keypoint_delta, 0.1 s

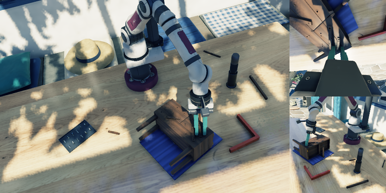R 88 815 533, -2 97 -24, 100 0 -6, 16. Camera 947, -11 74 66, 99 14 0

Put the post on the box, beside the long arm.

R501489501
